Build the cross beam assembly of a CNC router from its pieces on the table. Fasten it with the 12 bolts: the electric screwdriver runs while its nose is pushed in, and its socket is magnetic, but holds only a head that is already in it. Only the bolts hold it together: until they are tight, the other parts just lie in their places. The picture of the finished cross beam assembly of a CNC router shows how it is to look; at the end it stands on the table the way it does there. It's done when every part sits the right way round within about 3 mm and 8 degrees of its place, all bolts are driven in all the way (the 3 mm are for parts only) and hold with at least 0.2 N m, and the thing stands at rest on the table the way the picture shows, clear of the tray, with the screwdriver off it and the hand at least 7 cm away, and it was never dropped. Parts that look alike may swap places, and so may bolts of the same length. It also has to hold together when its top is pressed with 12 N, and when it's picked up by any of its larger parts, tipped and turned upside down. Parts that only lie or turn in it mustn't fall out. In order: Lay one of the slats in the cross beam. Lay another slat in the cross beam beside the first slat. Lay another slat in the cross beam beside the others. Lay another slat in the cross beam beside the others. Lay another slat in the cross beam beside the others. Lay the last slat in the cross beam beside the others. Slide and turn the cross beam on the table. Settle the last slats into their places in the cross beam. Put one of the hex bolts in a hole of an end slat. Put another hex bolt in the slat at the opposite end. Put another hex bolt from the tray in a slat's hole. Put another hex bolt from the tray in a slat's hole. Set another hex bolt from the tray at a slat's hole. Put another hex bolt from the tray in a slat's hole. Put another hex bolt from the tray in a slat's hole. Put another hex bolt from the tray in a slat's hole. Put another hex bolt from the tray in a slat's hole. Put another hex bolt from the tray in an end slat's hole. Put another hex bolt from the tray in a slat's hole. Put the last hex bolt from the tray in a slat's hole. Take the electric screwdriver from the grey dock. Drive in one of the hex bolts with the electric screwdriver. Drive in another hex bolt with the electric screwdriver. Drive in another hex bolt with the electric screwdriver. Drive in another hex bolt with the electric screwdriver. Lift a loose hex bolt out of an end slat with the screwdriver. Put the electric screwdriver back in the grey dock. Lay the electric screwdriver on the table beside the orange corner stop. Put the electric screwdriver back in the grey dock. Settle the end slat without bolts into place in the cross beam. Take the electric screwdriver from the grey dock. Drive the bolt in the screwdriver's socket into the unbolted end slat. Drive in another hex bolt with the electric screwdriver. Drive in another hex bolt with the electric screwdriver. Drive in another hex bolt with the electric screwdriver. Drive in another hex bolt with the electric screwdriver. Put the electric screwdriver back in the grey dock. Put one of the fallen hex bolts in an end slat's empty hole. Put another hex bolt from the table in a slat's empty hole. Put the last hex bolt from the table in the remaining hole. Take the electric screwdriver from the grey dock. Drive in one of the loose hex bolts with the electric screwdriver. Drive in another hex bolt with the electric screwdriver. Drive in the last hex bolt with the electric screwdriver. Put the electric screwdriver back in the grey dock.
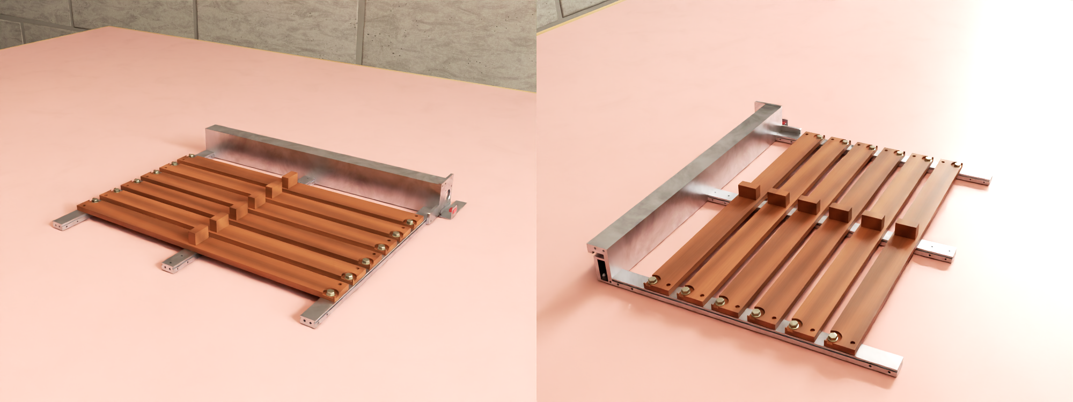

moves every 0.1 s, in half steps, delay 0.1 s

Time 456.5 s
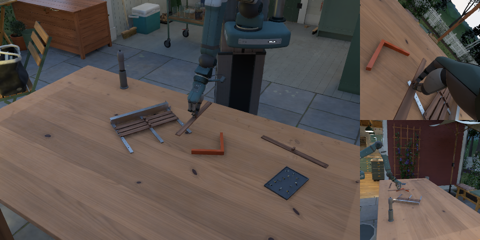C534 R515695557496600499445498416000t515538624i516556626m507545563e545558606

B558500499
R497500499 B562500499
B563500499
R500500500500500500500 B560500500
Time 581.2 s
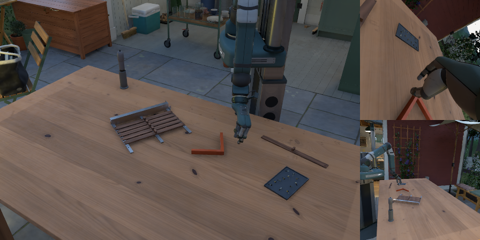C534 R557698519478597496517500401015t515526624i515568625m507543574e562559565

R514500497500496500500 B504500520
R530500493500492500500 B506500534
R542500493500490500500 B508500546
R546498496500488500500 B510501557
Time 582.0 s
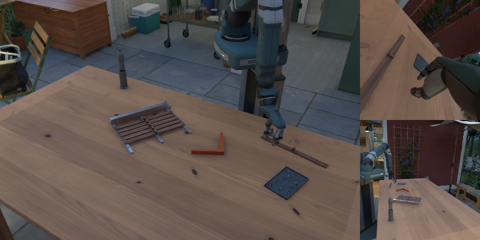C534 R592698515480597488550500414015t515526624i515568625m507543574e580559562

R514500504 B513501573
R503500501 B512501569
R492500498 B511501562
R484500495500504500500 B510501553
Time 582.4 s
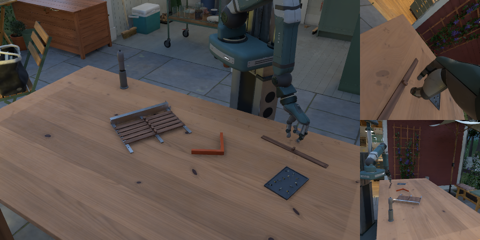C534 R615698520484597484570500428015t515526624i515568625m507543574e593559563

R476500490500506500500 B508500543
R470500487500508500500 B505500531
R464500483500510500500 B503500518
R458498482500510500500
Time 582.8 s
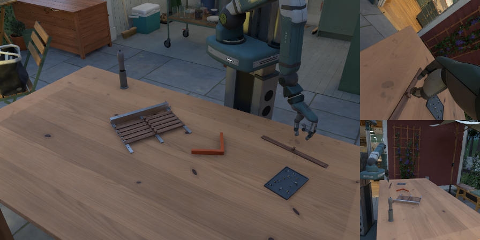C534 R622698523485597483576500435015t515526624i515568625m507543574e596559563

R458498482500510500500
R470500487500508500500
R483500493
R489500497500502500500
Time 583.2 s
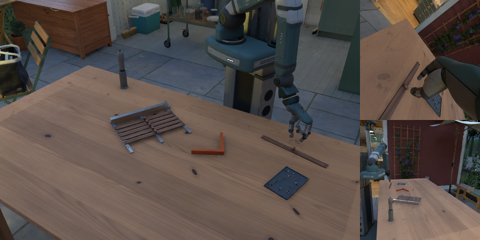C534 R615698520484597484572500430015t515526624i515568625m507543574e592559560

hold
hold
hold
hold
hold
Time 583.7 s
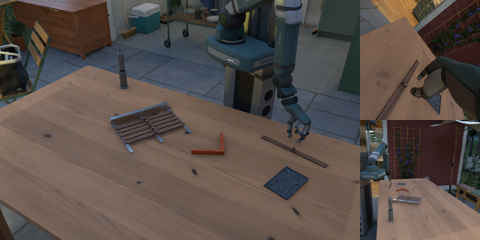C534 R614698519484597484571500430015t515526624i515568625m507543574e592559560

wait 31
R500508500t500502500i500499500
R501526502498498501500t501506499i501495499m500500498
R503540501t500508498i501492498m500500497
R502546499498498501500t500507498m500500497
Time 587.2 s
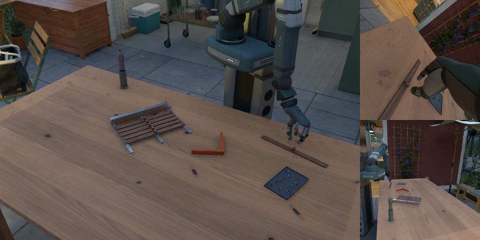C534 R614703519484597483572500430008t516531624i516563624m507543572e593564557

R501544502m500500497
R501536502i500498500m500500497
R501524502t500501500m500500497
Rt499494502i499505502m500500505
